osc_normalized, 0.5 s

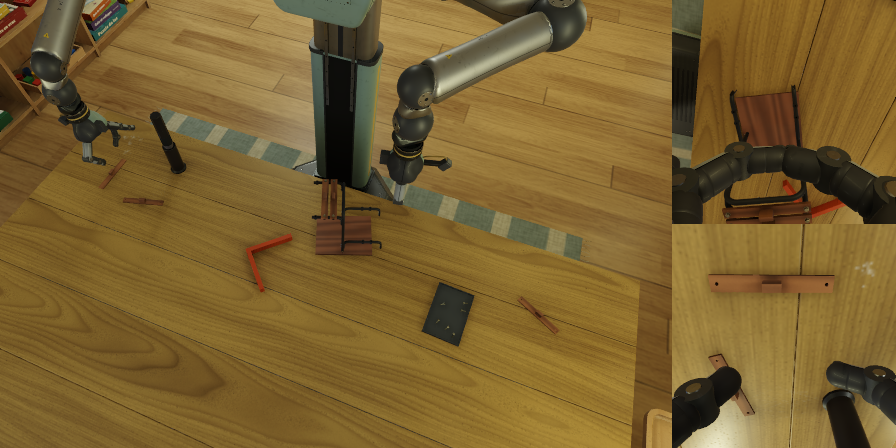R 503 -502 98, -2 15 -99, -100 -9 1, 53, tips 0 -37 135, 23 103 129, 0 34 135, -23 101 131. L 454 344 265, 0 0 -100, 99 17 0, 0, tips 0 7 128, 23 -81 144, 0 -4 130, -23 -80 144. Base. Camera 1104 439 1143, -50 -19 -85, -36 93 0

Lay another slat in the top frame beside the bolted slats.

[0.091, -0.165, -0.200, 0.040, 0.013, -0.111, 0.44, 0.000, 0.045, 0.003, 0.000, 0.000, 0.000, 0.000, -0.048, -0.014, 0.000, 0.000, 0.000, 0.000, 0.000, 0.000, 0.000, 0.000, 0.000, 1.00, 0.000, 0.000, 0.000, 0.000, 0.000, 0.000, 0.000, 0.000, 0.000, 0.000, 0.000, 0.000, 0.000, 0.000, 0.000]
